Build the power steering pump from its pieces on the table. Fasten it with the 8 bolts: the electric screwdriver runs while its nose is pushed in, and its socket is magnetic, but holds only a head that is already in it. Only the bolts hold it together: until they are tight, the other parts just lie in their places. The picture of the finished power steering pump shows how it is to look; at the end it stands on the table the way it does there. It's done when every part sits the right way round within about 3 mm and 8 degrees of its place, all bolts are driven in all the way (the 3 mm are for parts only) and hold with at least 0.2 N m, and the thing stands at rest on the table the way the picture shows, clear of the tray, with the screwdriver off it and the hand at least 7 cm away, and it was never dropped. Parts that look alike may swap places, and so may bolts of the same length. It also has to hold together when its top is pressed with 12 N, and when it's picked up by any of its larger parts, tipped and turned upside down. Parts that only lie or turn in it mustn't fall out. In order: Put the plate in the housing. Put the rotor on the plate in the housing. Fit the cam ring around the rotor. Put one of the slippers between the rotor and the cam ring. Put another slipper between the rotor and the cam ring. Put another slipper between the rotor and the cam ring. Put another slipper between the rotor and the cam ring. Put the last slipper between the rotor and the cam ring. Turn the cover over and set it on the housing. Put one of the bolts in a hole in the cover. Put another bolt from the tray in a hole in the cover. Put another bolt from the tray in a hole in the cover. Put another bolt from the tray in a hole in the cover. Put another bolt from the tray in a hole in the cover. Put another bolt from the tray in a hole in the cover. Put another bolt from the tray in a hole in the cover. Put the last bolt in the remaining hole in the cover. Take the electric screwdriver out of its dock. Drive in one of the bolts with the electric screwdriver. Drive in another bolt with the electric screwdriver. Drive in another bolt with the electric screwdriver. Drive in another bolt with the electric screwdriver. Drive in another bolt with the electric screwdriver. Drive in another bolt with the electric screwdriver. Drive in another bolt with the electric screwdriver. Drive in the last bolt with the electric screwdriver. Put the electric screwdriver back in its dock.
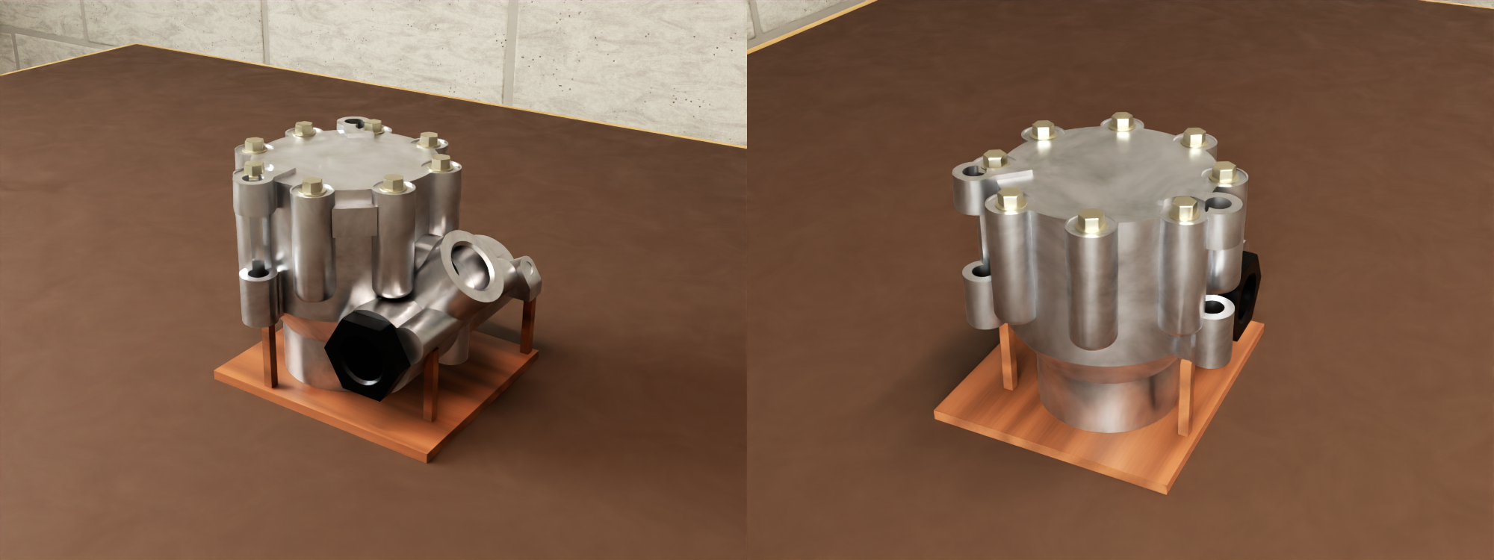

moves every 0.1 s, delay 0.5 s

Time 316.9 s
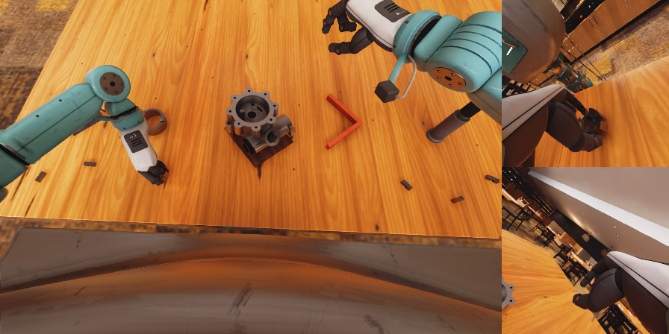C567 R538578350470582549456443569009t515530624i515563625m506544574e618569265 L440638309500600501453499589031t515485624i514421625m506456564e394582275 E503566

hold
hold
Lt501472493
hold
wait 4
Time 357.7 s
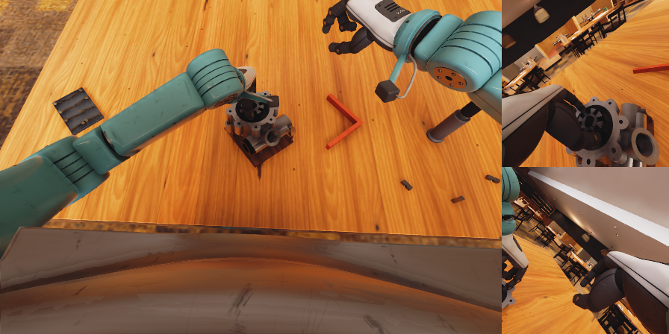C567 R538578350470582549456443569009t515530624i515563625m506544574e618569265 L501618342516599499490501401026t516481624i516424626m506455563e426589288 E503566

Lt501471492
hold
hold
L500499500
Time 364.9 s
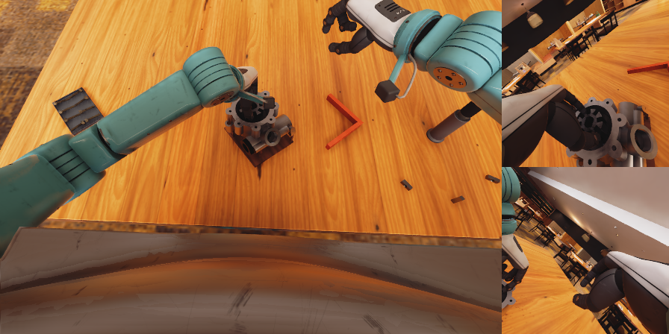C567 R538578350470582549456443569009t515530624i515563625m506544574e618569265 L501618342516599498483501401026t515481624i515424625m506455563e425589288 E503566

hold
hold
hold
hold
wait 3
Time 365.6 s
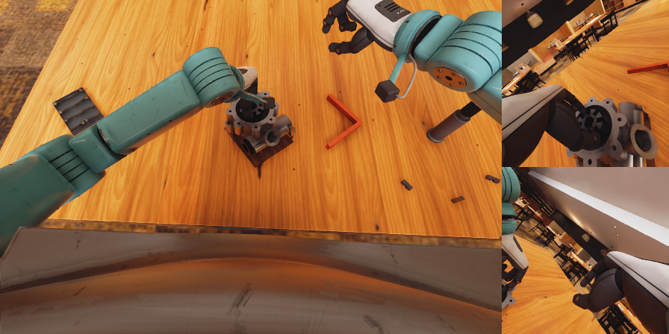C567 R538578350470582549456443569009t515530624i515563625m506544574e618569265 L501618342516599498483501401026t515481624i515424625m506455563e425589288 E503566

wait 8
L500499500500501500500t503471492
L500499499500502500500
L500499499500503500500
L501500499500504500500
L501500499500504500500
L500500499500503500500
hold
hold
hold
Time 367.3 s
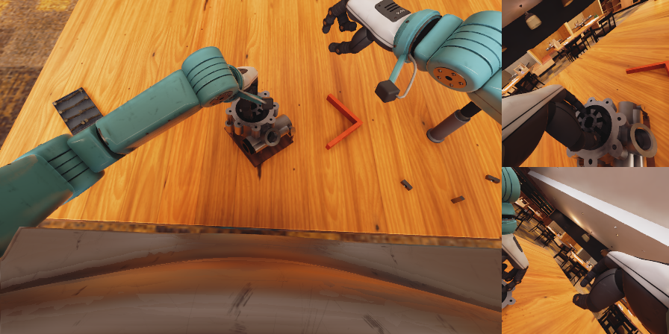C567 R538578350470582549456443569009t515530624i515563625m506544574e618569265 L501618342516599498481501402026t515481624i515424625m506455563e424589288 E503566

hold
hold
hold
hold
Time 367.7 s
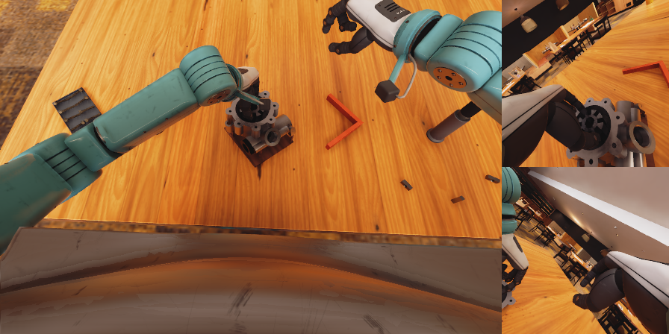C567 R538578350470582549456443569009t515530624i515563625m506544574e618569265 L501618342515599497477501403026t515481624i515424625m506455563e423588288 E503566

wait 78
L500499500500499500500
L500499500500498500500
L500500500500497500500
L500500500500497500500
L500499501500497500500
L500499501500497500500
hold
L500499500501499500500t501485497i502516497
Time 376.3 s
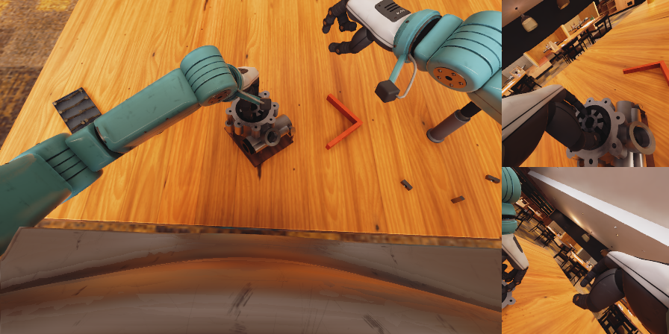C567 R538578350470582549456443569009t515530624i515563625m506544574e618569265 L501618342515599497478501402026t515481624i515424625m506455563e424588288 E503566

L500499500501499500500t500499500i500501500
Lt500501500i500499500
Lt500501500i500498500
Lt500502500i500498500m500500501
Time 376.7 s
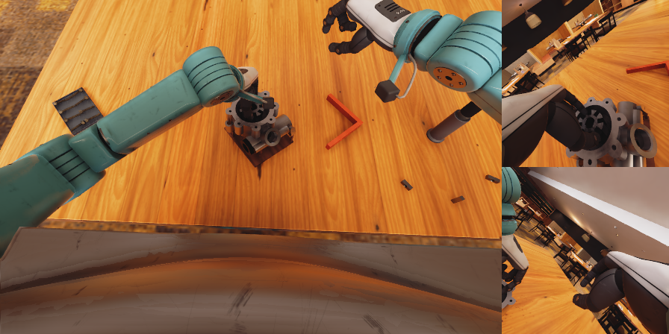C567 R538578350470582549456443569009t515530624i515563625m506544574e618569265 L501618342515599498482500402026t515481624i515424625m506455563e425589288 E503566

Lt500507500i500493500m500501505
Li500493500m500502507
Lt500504500m500501507
Li500501500m500500506
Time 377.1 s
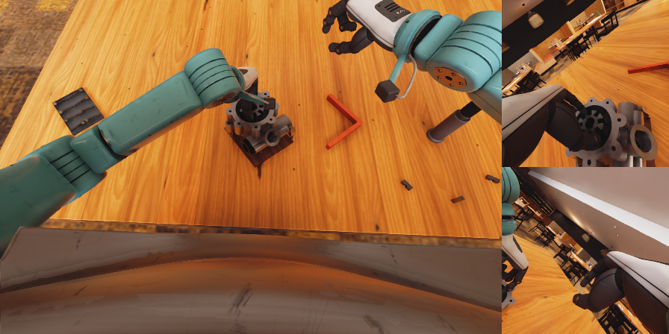C567 R538578350470582549456443569009t515530624i515563625m506544574e618569265 L501618342516599499484501401029t515483624i515423626m506455563e425589288 E503566

hold
Lm500500503
hold
Lt501501500m500500501
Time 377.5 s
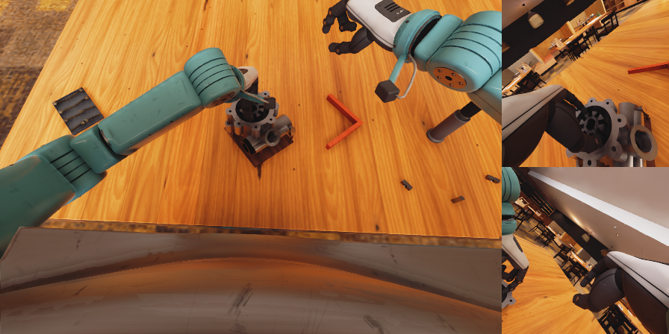C567 R538578350470582549456443569009t515530624i515563625m506544574e618569265 L501618342516599499484501401036t515487624i515417626m506456567e425589288 E503566

hold
hold
hold
hold
hold
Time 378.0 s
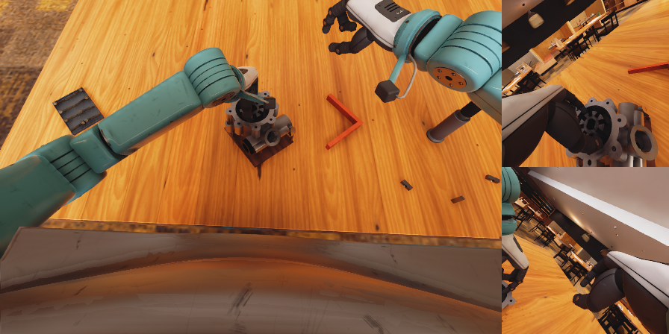C567 R538578350470582549456443569009t515530624i515563625m506544574e618569265 L501618342516599499484501401036t515488625i515418626m506457574e425589288 E503566

hold
hold
hold
Lt500501501
hold
hold
hold
hold
hold
Lt500502499
hold
hold
hold
hold
hold
hold
Lt499502500
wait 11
Lt500503501
hold
hold
hold
hold
hold
Lt500503499
hold
hold
hold
hold
hold
hold
hold
hold
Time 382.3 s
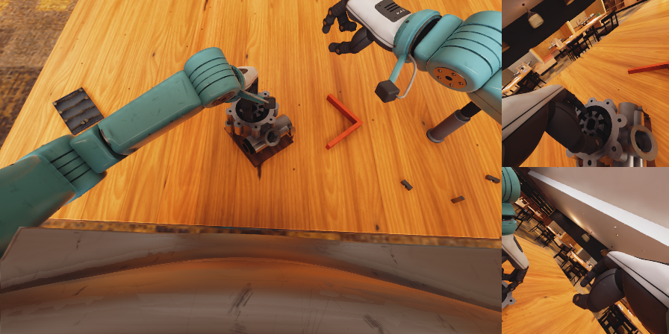C567 R538578350470582549456443569009t515530624i515563625m506544574e618569265 L501618342516599499484501401036t515488625i515418626m506457574e425589288 E503566

hold
hold
hold
hold
hold
hold
hold
hold
hold
hold
hold
Lt500503501
hold
hold
hold
hold
hold
hold
Lt500503499
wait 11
L500499499
L499497499
L499493500
L500490500
L501487500t500500501e500494506
L500487500t500498501
L500489500t500498500
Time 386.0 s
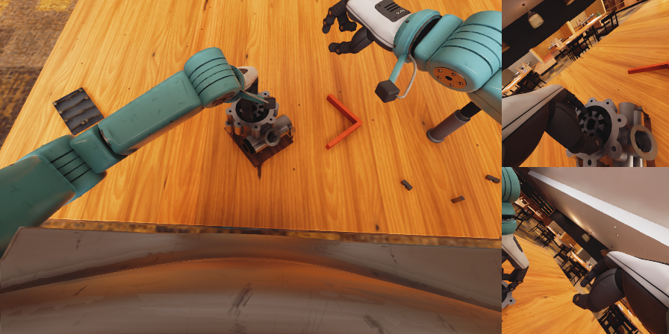C567 R538578350470582549456443569009t515530624i515563625m506544574e618569265 L501618342516599499484501401036t515488624i515418626m506457574e425589288 E503566

L500493500
L500495500
hold
hold
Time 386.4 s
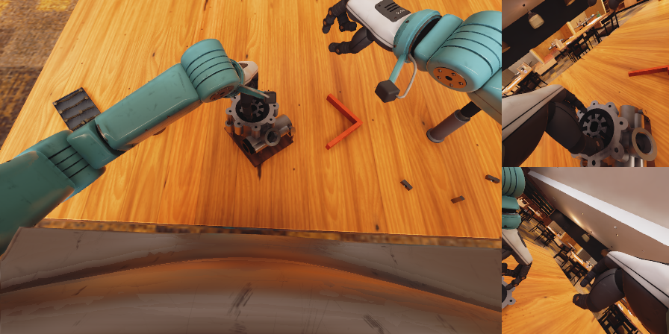C567 R538578350470582549456442569009t515530624i515563625m506544574e618569265 L501614342516599499484501401038t515491624i515418626m506457574e425588289 E503566

hold
hold
hold
hold
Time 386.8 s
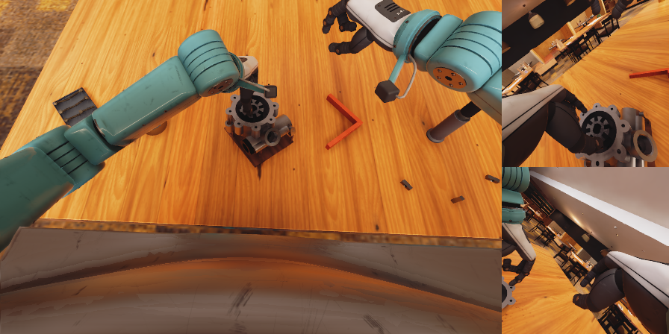C567 R538578350470582549456443569009t515530624i515563625m506544574e618569265 L501611342516599499484501401036t515489624i515418626m506457574e425587290 E503566

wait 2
Li500499500
Lt500505501i502494501m500499509
Lt500513501i504487501m499488532
Lt500519499i505480499m499459547
Lt500518498i506485499m500446539
Li505490498m501452519
Lm501472503
Lm501487499
hold
